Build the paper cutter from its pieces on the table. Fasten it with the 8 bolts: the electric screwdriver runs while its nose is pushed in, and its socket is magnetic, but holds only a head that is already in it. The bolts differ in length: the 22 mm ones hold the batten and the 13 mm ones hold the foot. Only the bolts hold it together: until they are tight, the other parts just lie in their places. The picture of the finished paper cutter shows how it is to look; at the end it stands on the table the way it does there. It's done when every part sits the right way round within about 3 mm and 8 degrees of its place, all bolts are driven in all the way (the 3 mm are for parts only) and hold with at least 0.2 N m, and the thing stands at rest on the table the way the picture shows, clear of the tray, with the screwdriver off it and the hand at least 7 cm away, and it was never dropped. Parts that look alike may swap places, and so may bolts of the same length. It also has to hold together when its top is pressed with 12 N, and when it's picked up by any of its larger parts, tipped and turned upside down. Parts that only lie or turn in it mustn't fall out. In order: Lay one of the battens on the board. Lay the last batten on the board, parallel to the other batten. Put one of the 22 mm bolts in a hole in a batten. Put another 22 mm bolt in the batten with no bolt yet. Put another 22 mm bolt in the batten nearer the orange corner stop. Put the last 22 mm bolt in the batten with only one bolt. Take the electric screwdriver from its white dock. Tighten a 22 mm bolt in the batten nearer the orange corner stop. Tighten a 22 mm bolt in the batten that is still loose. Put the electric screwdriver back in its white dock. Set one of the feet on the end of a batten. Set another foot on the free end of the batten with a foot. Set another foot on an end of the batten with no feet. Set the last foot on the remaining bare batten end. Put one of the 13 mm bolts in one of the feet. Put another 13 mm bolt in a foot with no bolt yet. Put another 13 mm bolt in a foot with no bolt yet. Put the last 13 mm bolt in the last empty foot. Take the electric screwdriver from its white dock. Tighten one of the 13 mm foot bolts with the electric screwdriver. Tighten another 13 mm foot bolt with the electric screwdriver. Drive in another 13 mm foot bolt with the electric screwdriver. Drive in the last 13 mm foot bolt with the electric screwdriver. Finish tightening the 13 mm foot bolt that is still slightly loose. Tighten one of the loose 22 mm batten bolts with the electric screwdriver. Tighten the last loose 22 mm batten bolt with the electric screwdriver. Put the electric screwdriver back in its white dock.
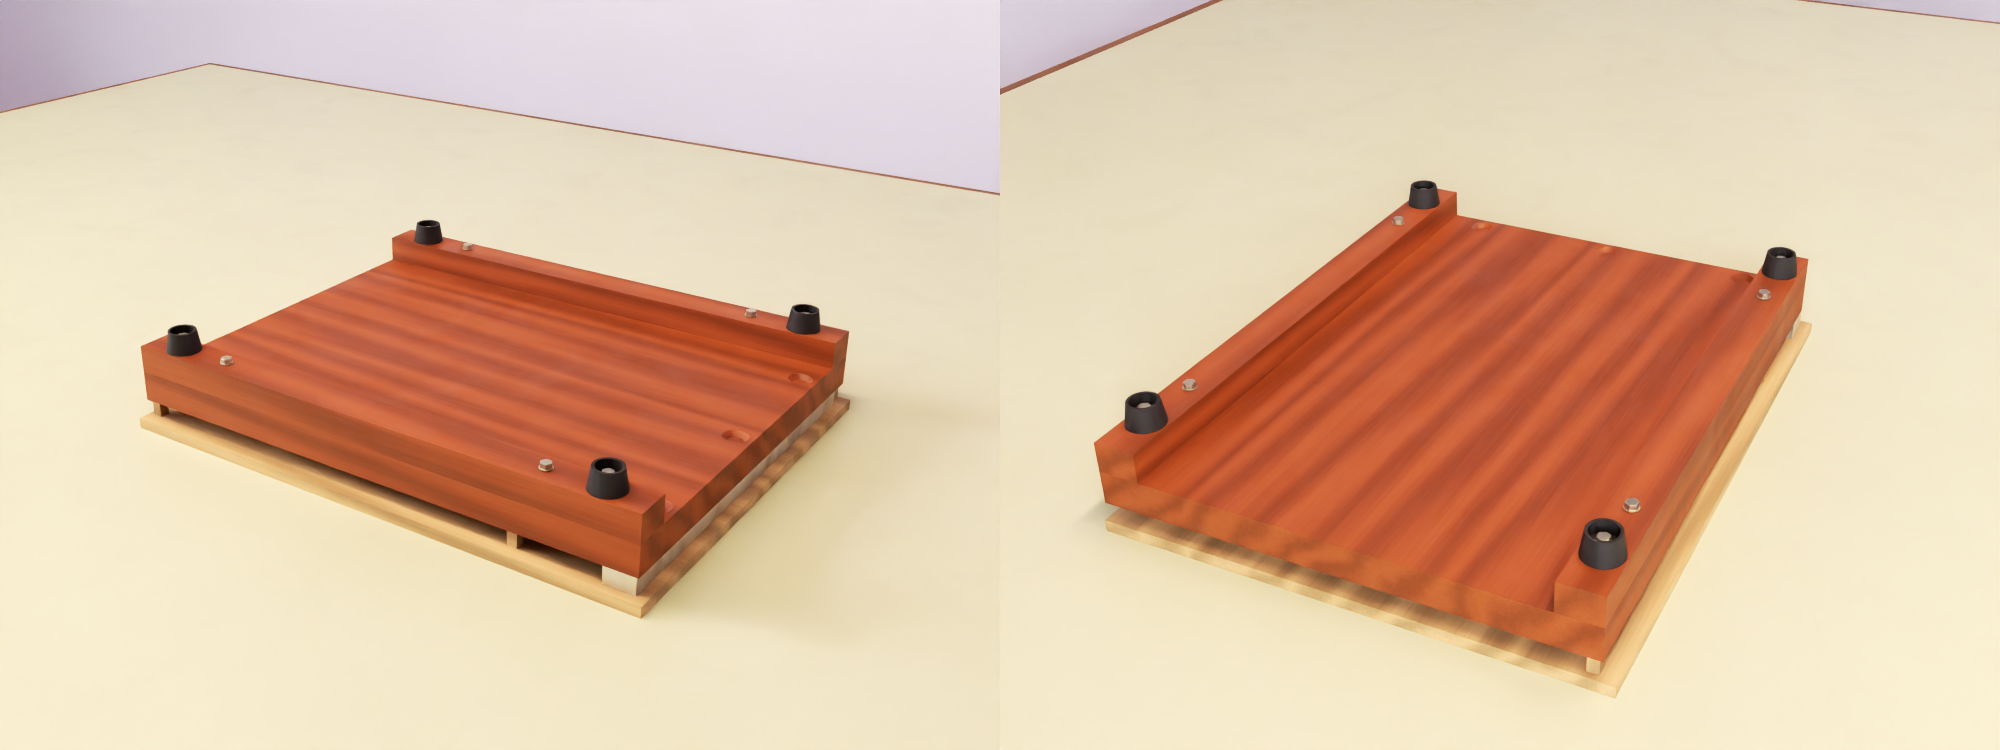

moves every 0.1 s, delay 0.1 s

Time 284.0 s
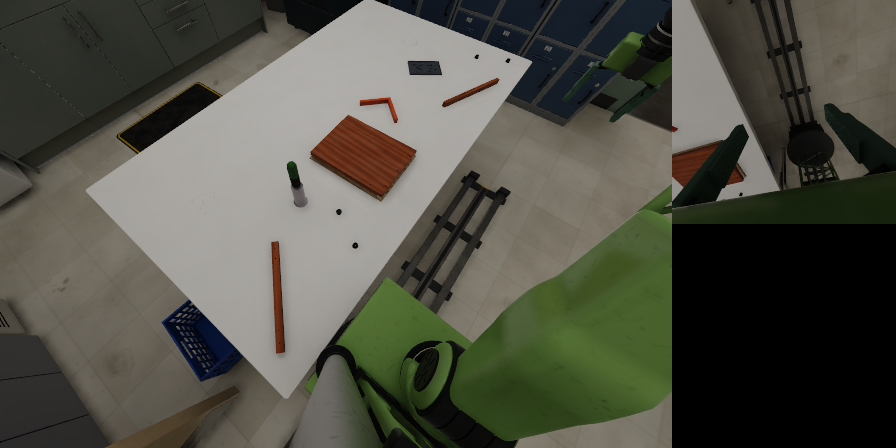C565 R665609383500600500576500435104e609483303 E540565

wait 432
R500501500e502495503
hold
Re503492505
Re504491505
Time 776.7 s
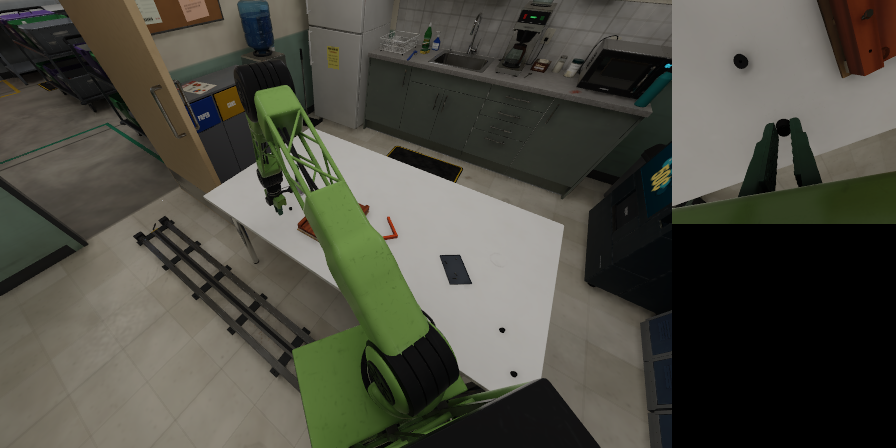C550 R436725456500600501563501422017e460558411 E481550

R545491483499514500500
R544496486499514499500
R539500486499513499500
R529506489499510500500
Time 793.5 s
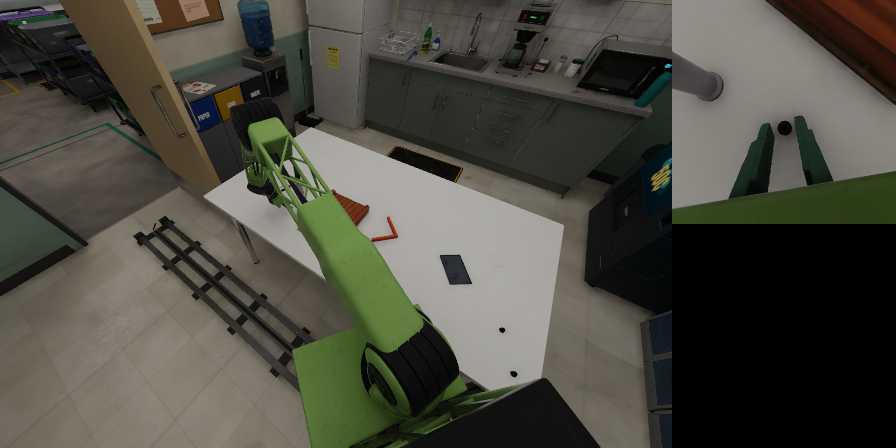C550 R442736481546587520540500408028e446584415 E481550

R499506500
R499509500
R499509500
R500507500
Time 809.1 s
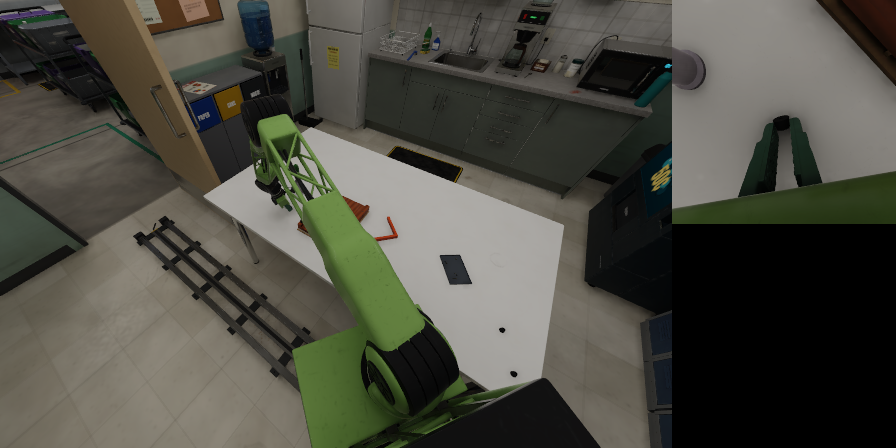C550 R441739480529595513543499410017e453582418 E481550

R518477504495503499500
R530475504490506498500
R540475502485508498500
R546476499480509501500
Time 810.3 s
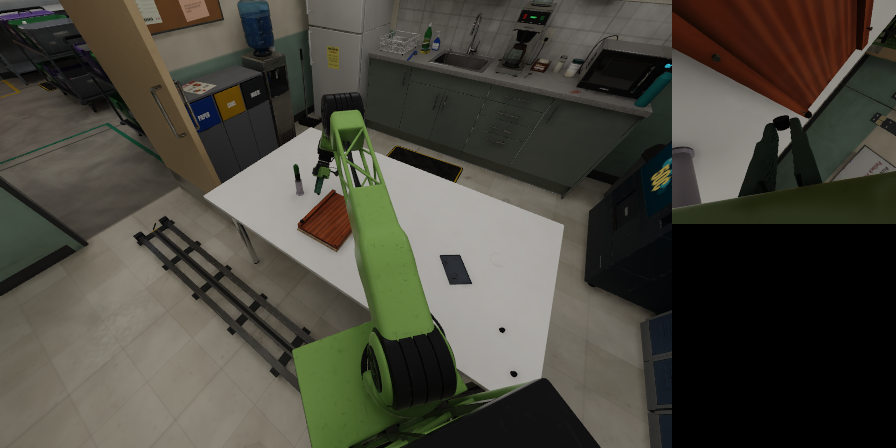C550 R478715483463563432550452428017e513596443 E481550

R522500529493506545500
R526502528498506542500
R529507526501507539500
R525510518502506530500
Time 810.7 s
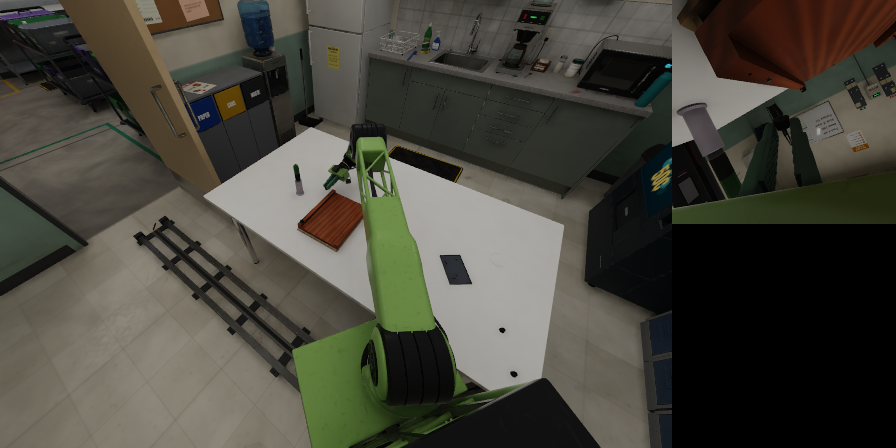C550 R489716496429526435564487425017e535625448 E481550

R518516511502504518500
R508515505501502508500
R502512501500501503500
R498508500
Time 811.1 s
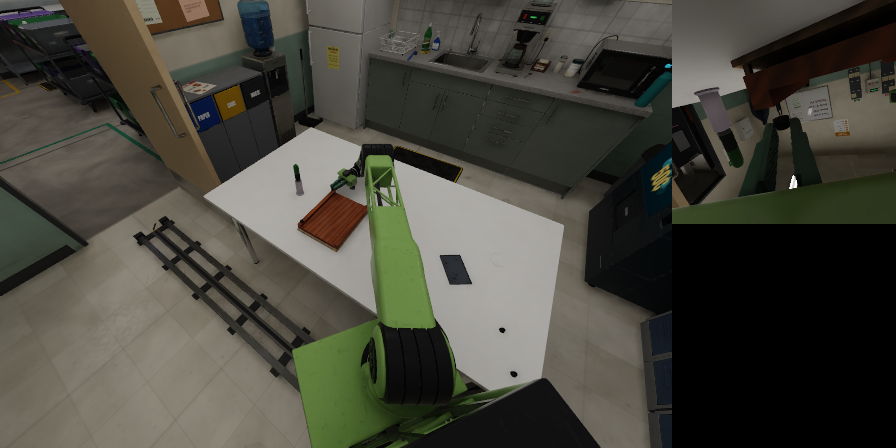C550 R494722499423515438562500422017e541639448 E481550

R498505500
R499503500
hold
hold
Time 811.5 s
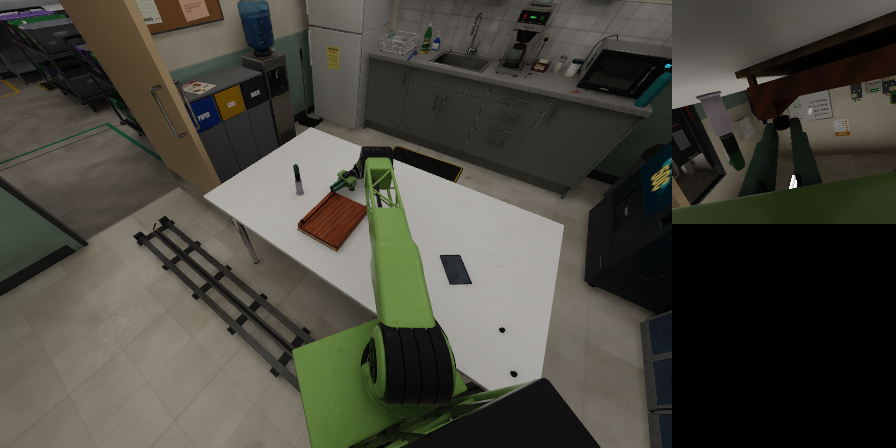C550 R494723499423515438562500422017e540641448 E481550

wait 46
R499501501
R499503501
R499504500
R499504500
R498503500
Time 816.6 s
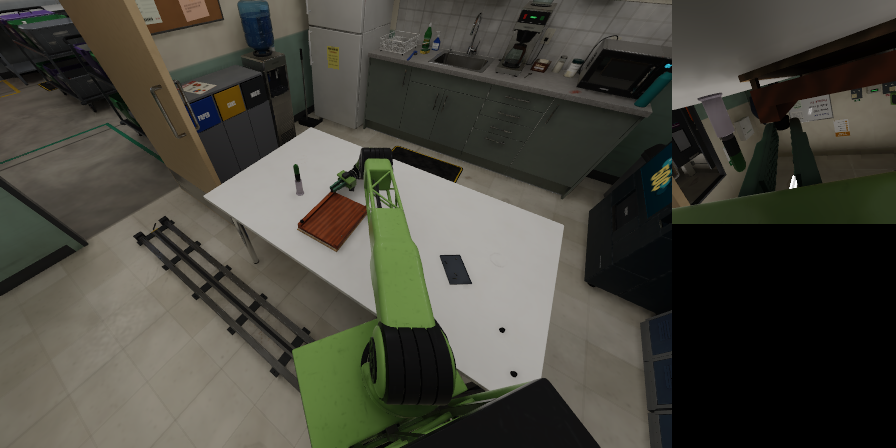C550 R493724499423515438562500422017e540643448 E481550

R499502500
R500501500
hold
hold
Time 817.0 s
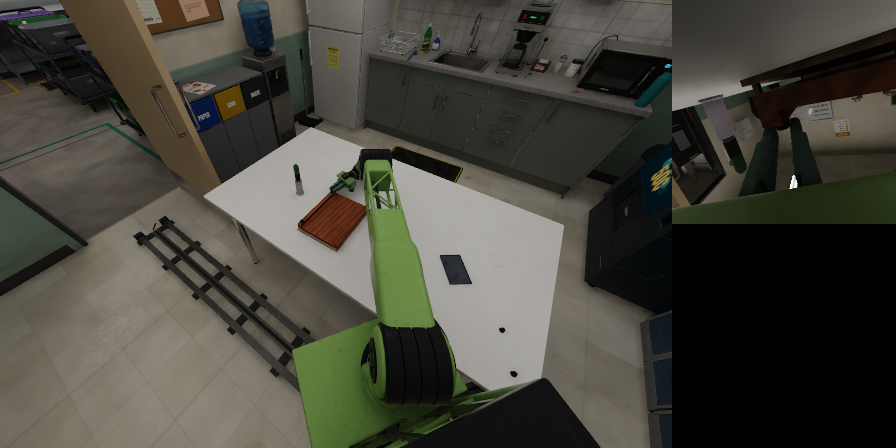C550 R493725499423515438562500422017e540643448 E481550

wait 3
R500500500500500500514
R500500500500500500511
hold
hold
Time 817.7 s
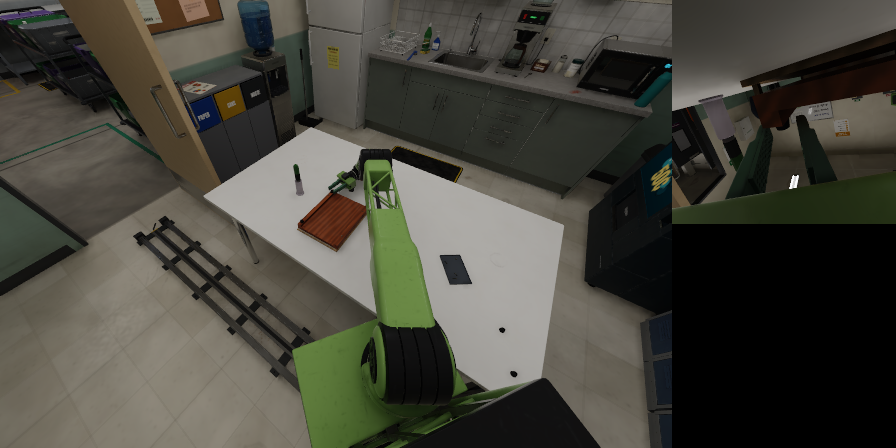C550 R493725499423515438562500422028e540643448 E481550

hold
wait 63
R499498500
R499495500
R500488500
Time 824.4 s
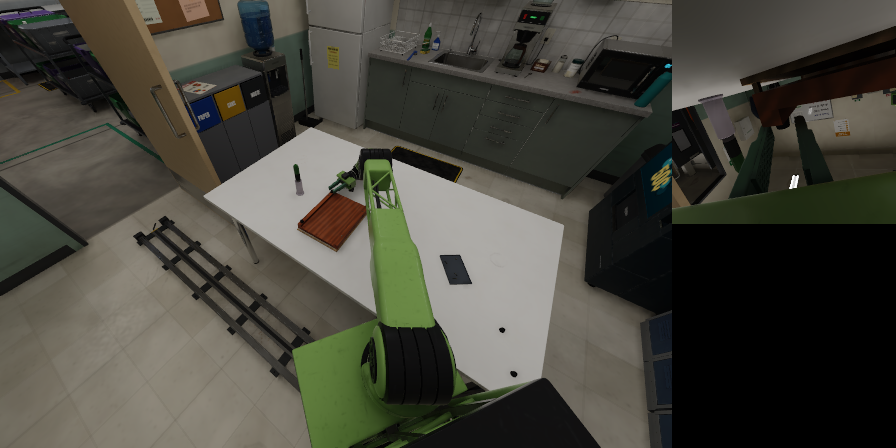C550 R493724499423515438562500422028e540642448 E481550

R500481500
R499479499
R499483499
R500491500
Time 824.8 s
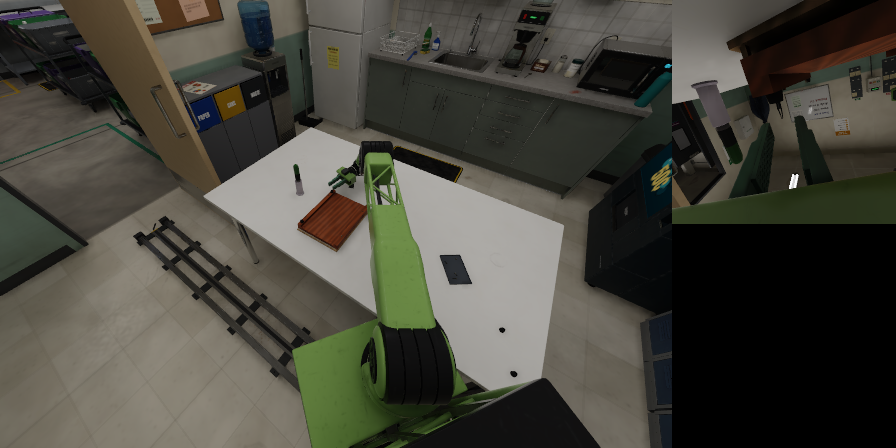C550 R492716499423515438562500422028e540633448 E481550

hold
R500499500
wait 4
B501501497
B503502491
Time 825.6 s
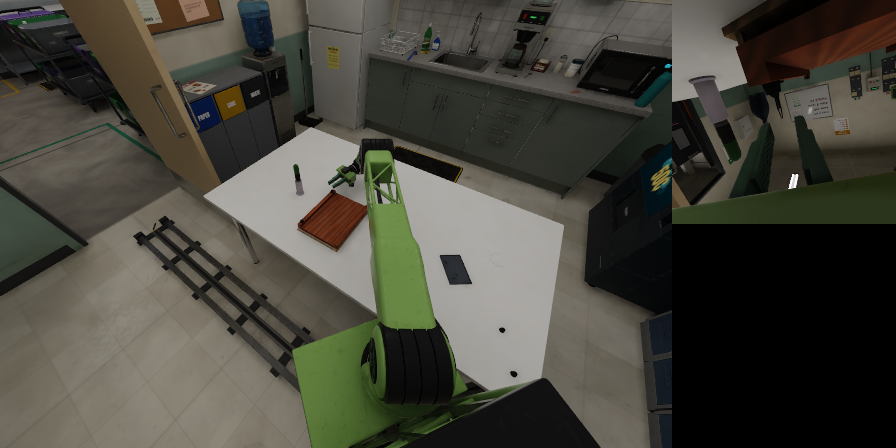C550 R492715499423515438562500422028e540633448 E481550

B505503485
B506504480
B508506474
B510508469
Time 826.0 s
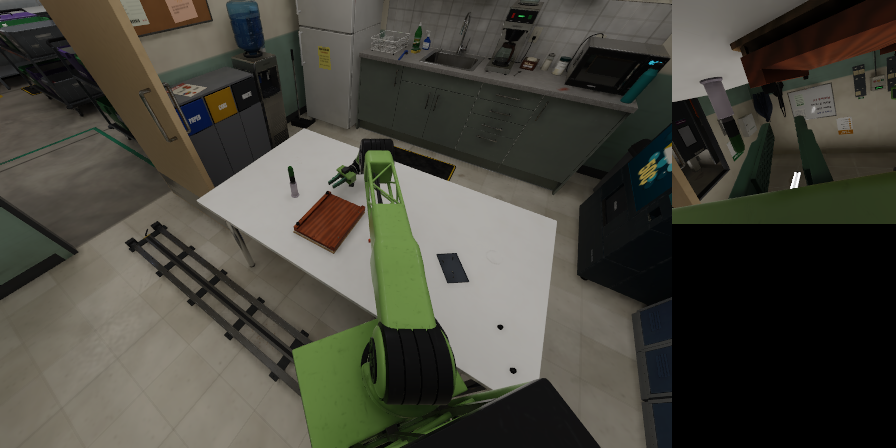C550 R492715499423515438562500422028e540633448 E481550

B513510464
B514512459
B516514453
B518516449
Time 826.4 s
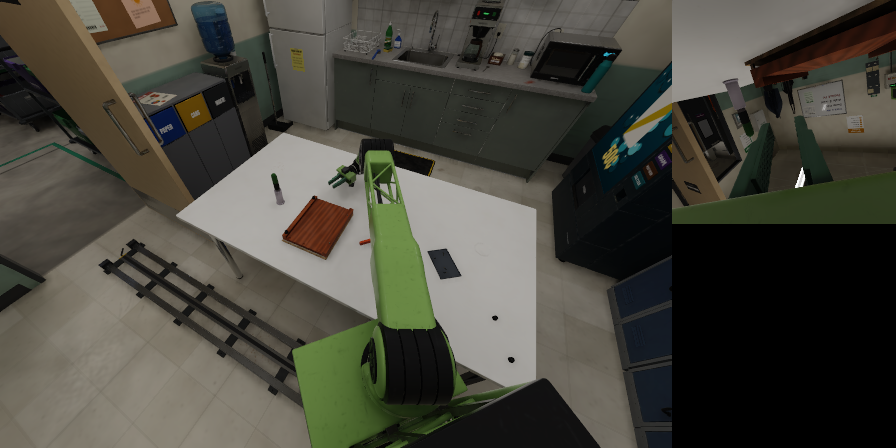C550 R492715499423515438562500422028e540633449 E481550

B519520444
B520523440
B521525437
B521529433
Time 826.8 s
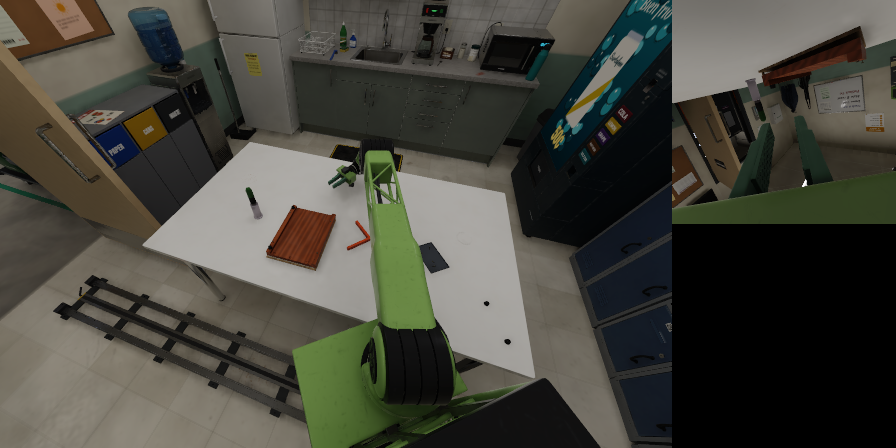C550 R492715499423515438562500422028e540633448 E481550

B521533430
B522536427
B521539424
B519543421
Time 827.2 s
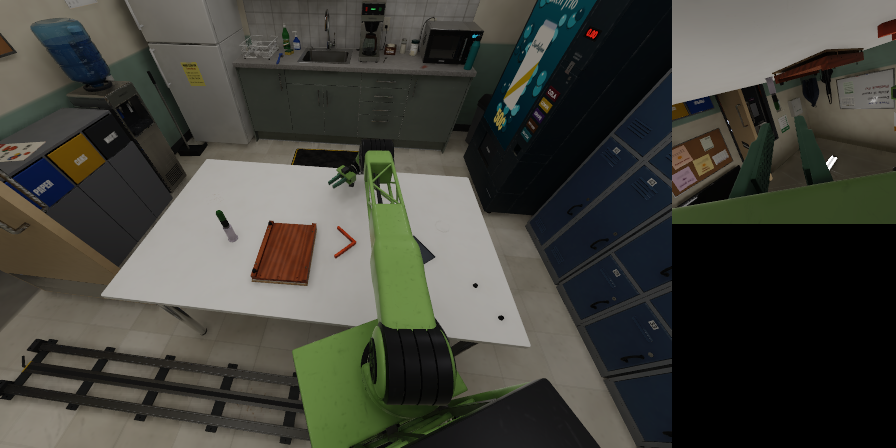C550 R492715499423515438562499422028e543633448 E481550

B517546420
B515549419
B512550418
B509551417
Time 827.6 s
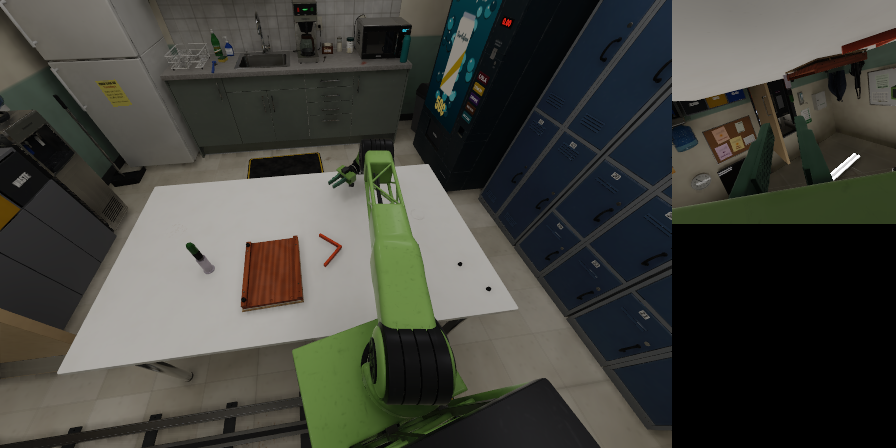C550 R492715499423515438562500422028e540633448 E481550

B506552417
B502553417
B498552417
B496551418
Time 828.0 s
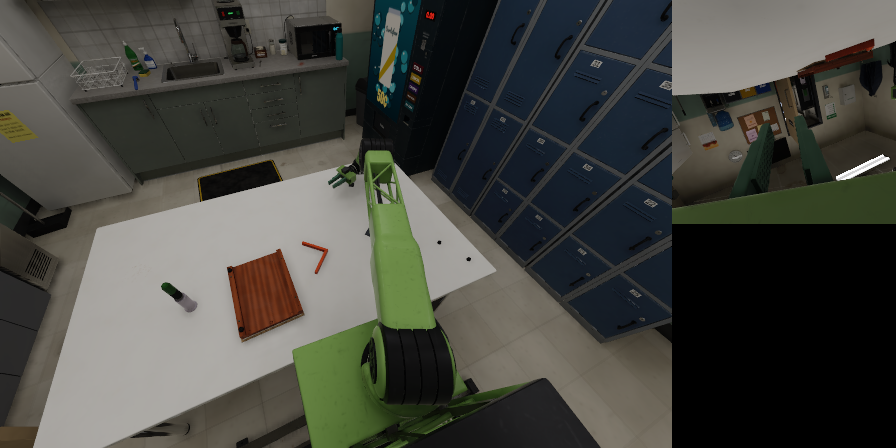C550 R492715499423515438562500422028e540633449 E481550

B493549420
B489546421
B487543423
B486540426
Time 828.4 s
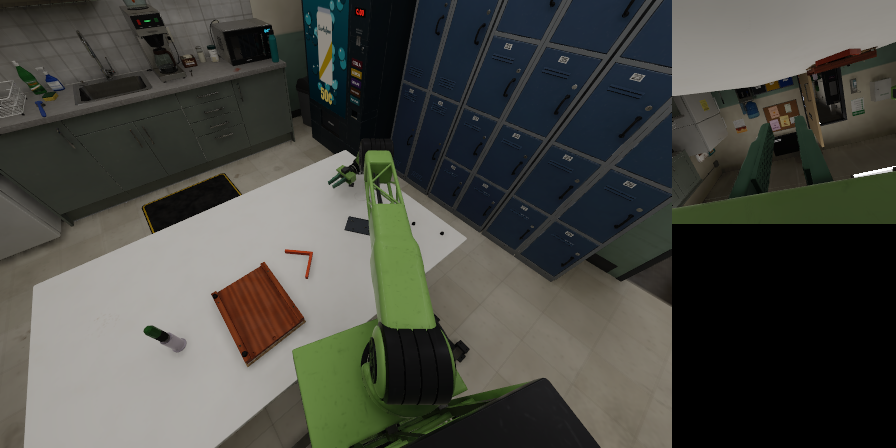C550 R492715499423515438562500422028e540633448 E481550

B485536429
B484533432
B483529435
B483526439
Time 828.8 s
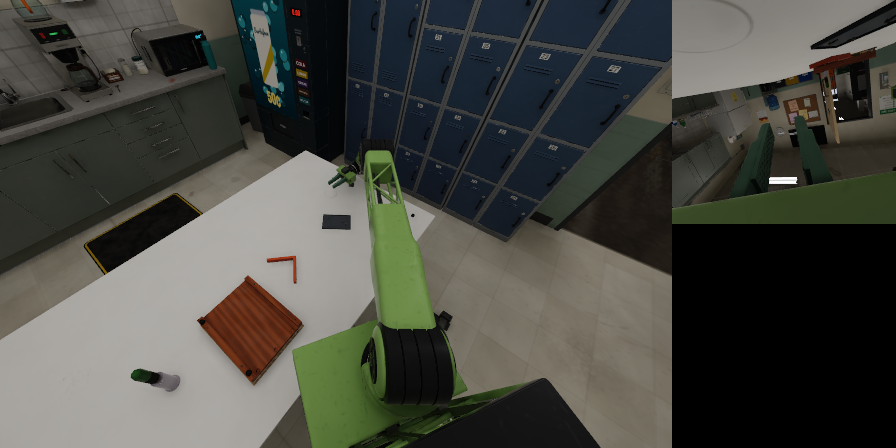C550 R492715499423515438562500422028e543633447 E481550

B484523443
B485519447
B486516452
B487514457
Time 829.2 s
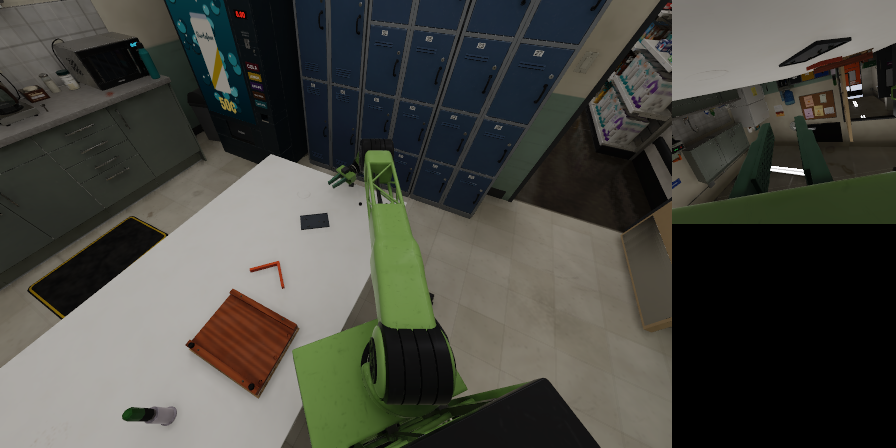C550 R492715499423515438562500422028e540633448 E481550

B489512462
R500500500 B491509467
B492507473
B493505478
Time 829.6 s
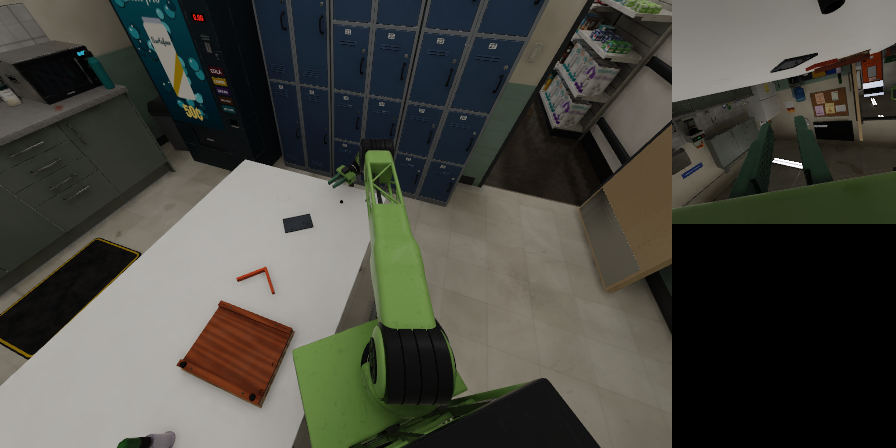C550 R492715499423515438562500422028e541633448 E481550

B495504483
B497503489
hold
hold
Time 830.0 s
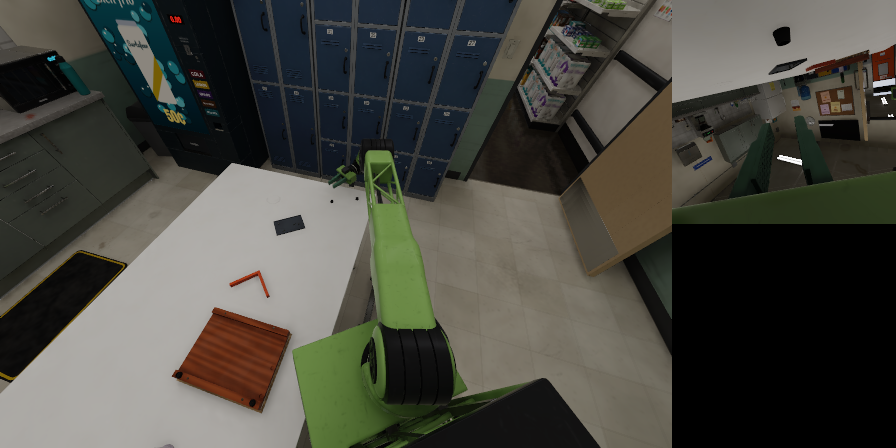C550 R492715499423515438562500422028e540633448 E481550

hold
hold
hold
hold
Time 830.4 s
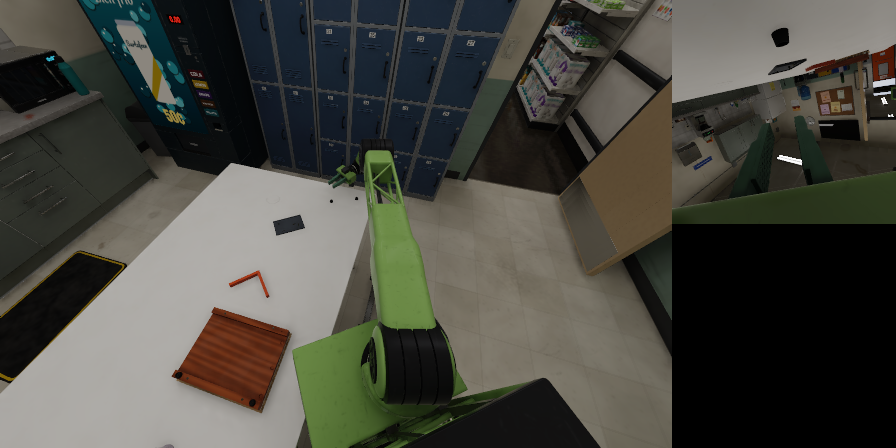C550 R492715499423515438562500422028e540633448 E481550

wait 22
R500502499504499497500
R500505498509499492504
R500508496517496486500
R501512495525493480500
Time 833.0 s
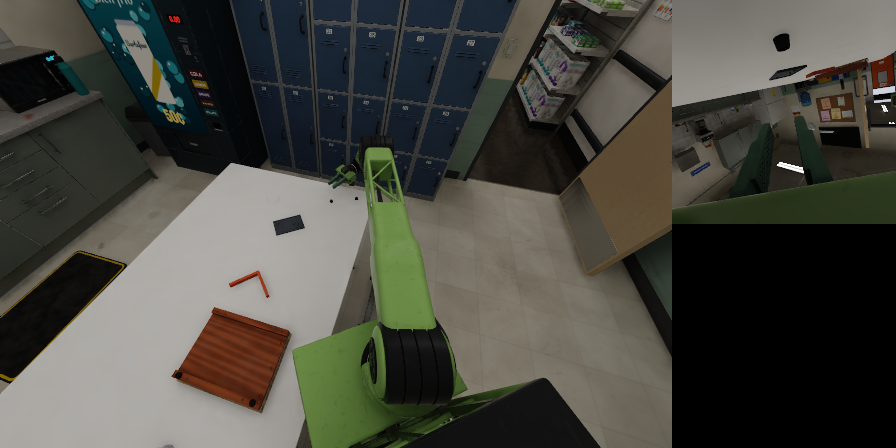C550 R492717498425527439564502423031e538622448 E481550

R502514495530489479500
R505514495531484480500
R505514497531481481500
R504511498531478482500
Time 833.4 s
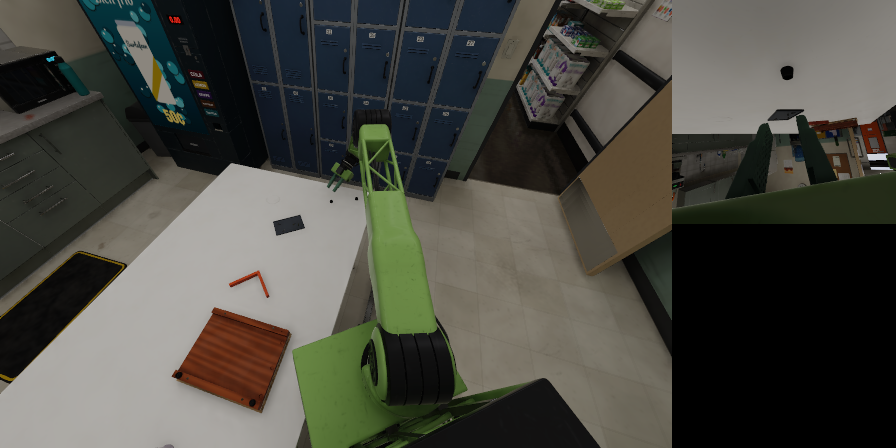C550 R494724496455575452582513444032e527595444 E481550

R504510498530475484500
R504510499528471486500
R504510500527469487500
R502511500525470490500
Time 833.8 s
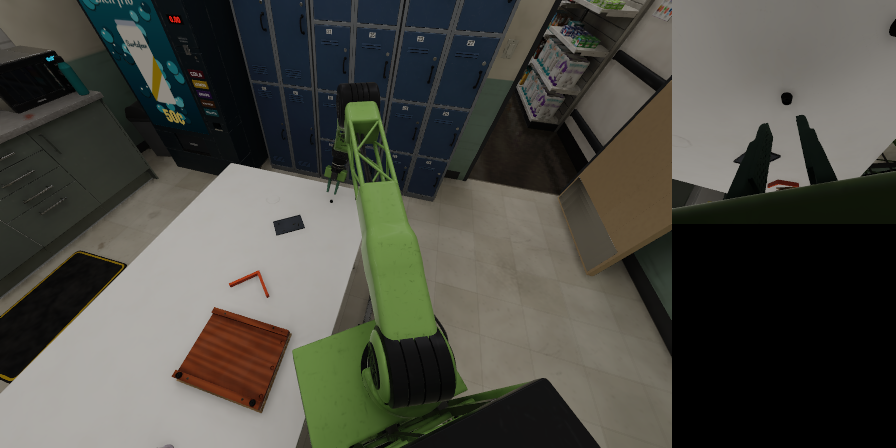C550 R496728495485595474598511482032e513577437 E481550

R500513500521472492500
R500516500514480495500
R498518499507490497500
R500516500
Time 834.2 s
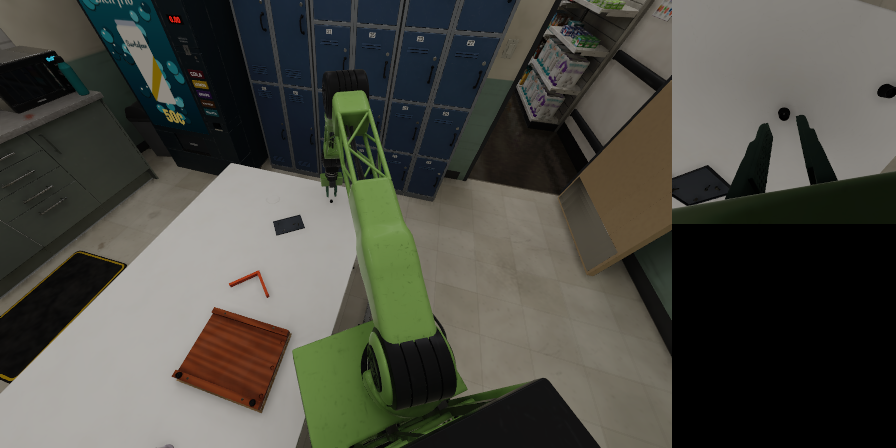C550 R496734495499600498598501519032e507574435 E481550

R500510501501499500500
R501505501
hold
R500501500
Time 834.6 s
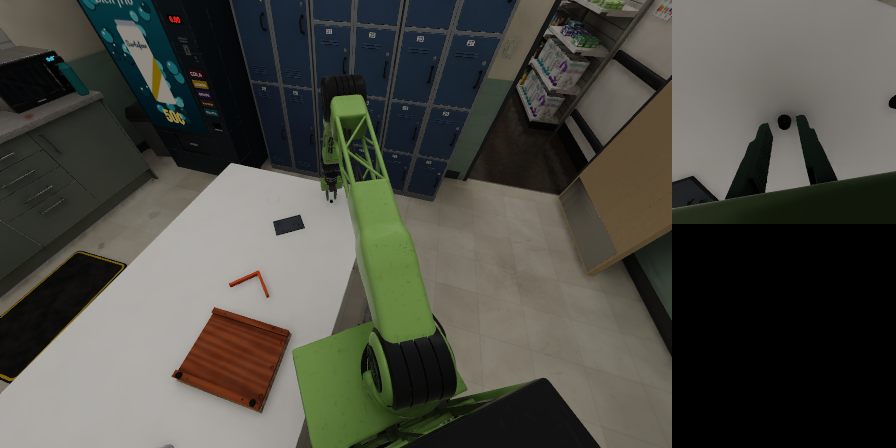C550 R496738495500600499598500521032e507576436 E481550

hold
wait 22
R500503499
R501506499
R501509498
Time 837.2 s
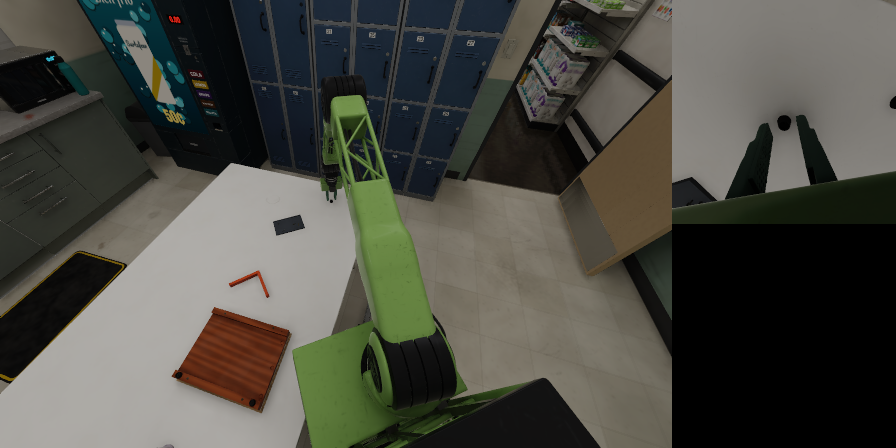C550 R496739495500600499598500521032e507577436 E481550

R501510498
R500508499
R500504500
R500501500
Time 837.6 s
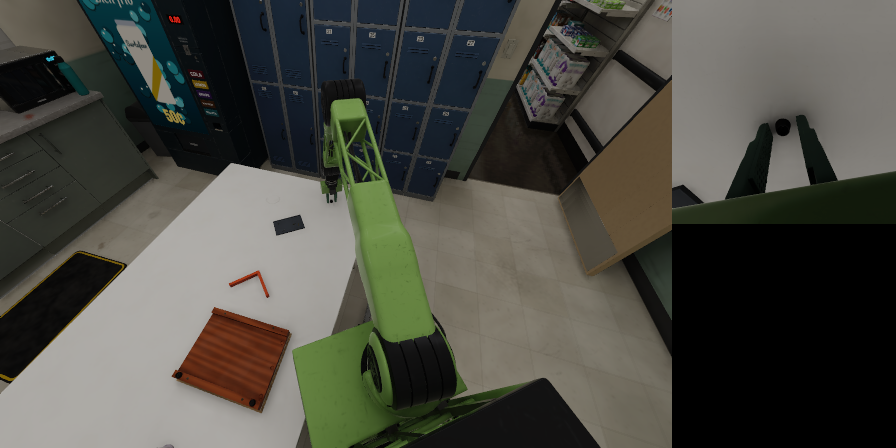C550 R496743495500600499598500521032e507579437 E481550

R500500500500500500482
hold
R500500500
hold
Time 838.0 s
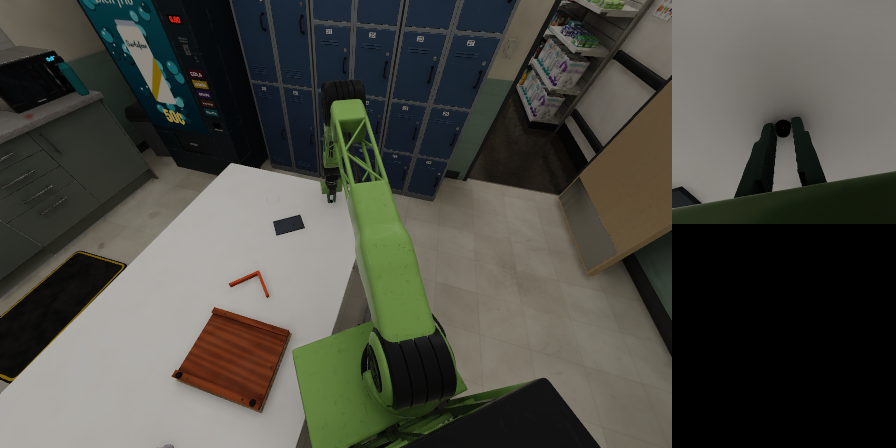C550 R496743495500600499598500521017e507580437 E481550

hold
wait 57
R500499500
R500496500
R500492500
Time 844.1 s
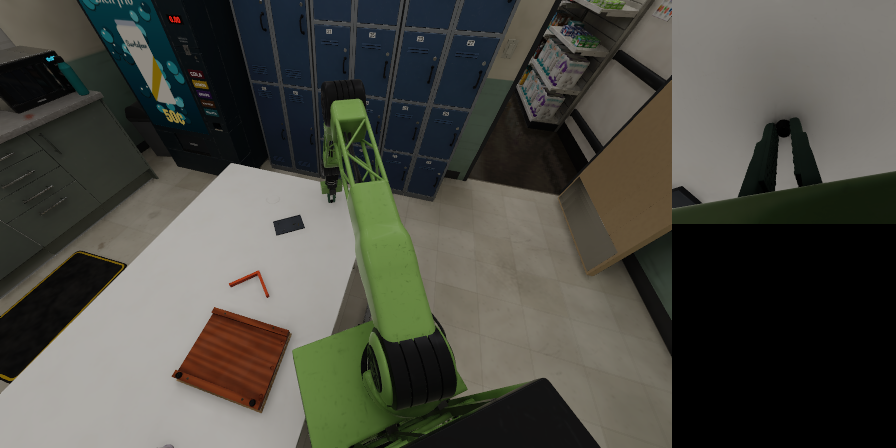C550 R496742495500600499598500521017e507579437 E481550

R501485500
R501480500
R500481500
R499485500
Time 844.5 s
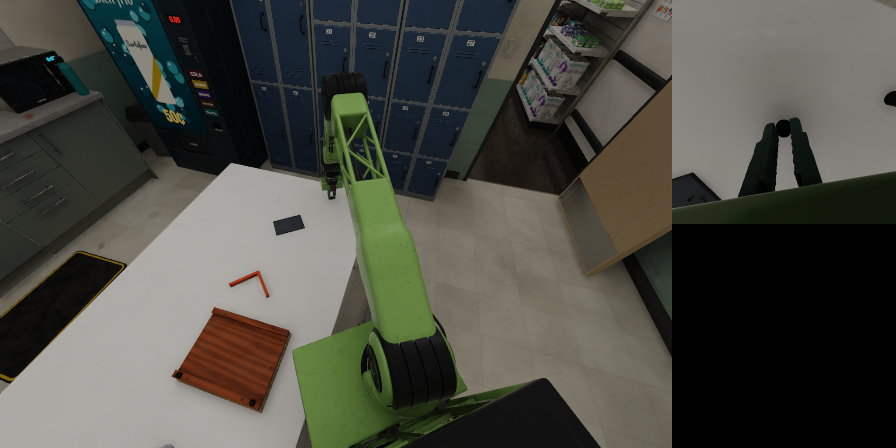C550 R496734495500600500598500520017e507573435 E481550

hold
hold
R500500500
hold
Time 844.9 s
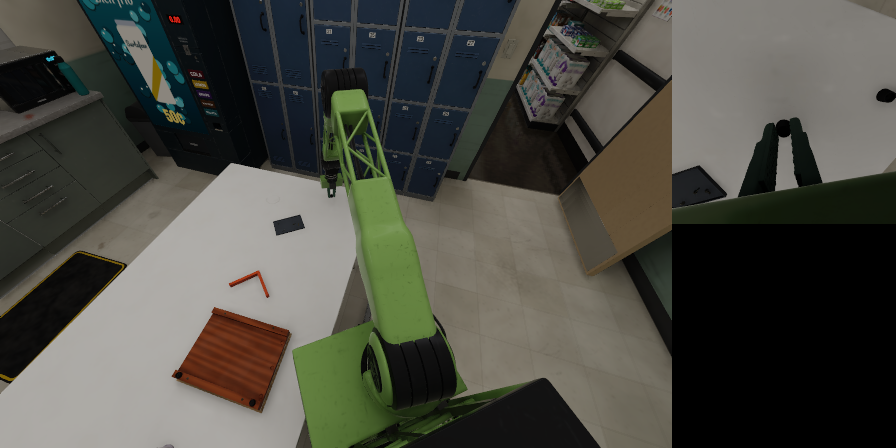C550 R496732495500600499598500521017e507571434 E481550

hold
hold
B497502504
B490508514
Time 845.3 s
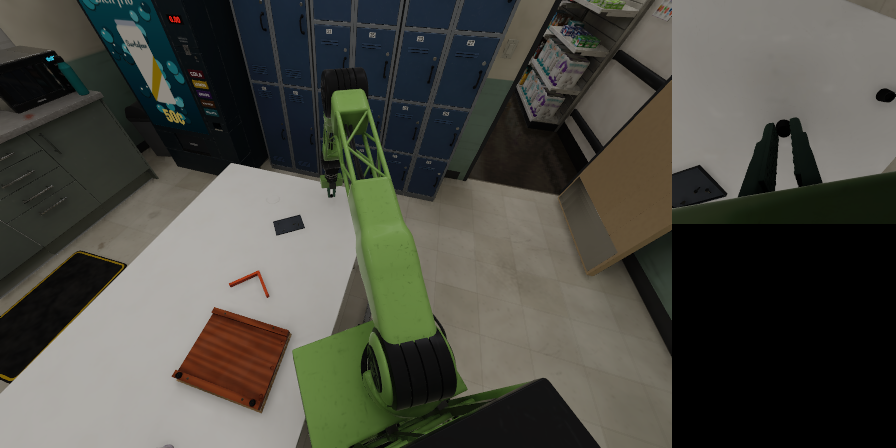C550 R496733494500600499598501520017e507571434 E481550

B480515528
B471523541
B464530551
B459536559
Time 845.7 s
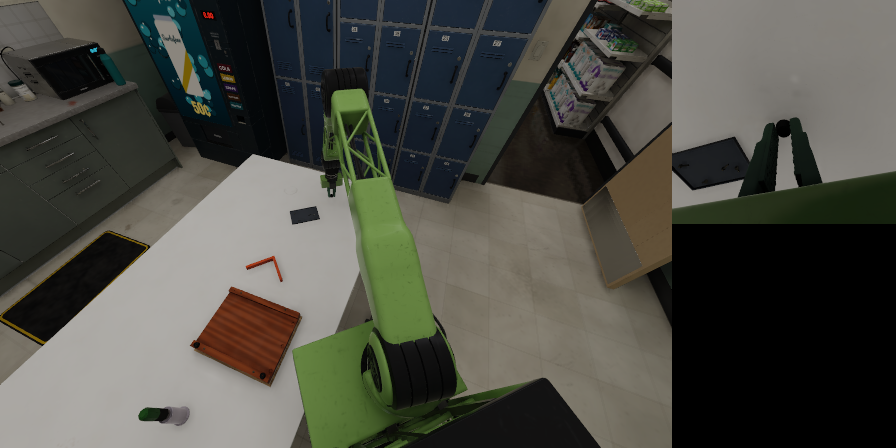C550 R496733494500600499598500521017e512571438 E481550

B457542564
B457545566
B461547566
R501500500 B466546563
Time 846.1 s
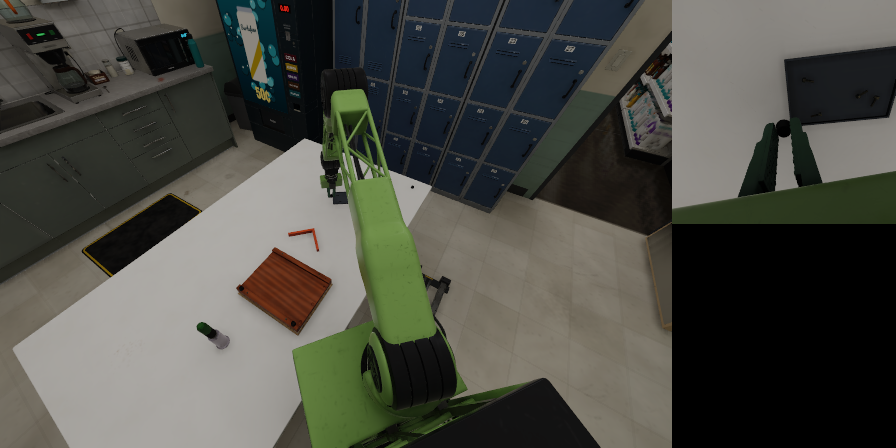C550 R496732495500600499598500521017e514571438 E481550

B471542557
B478536547
B484528535
B490518523
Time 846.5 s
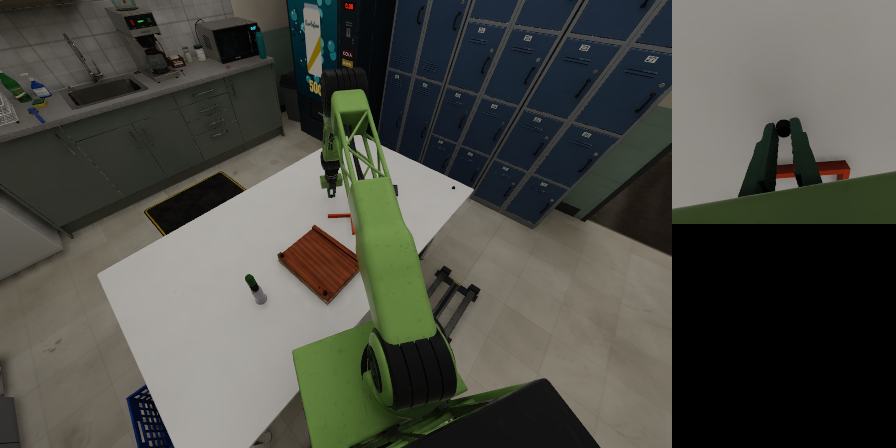C550 R496733495500600500598500521017e507571434 E481550

B497508510
hold
hold
hold
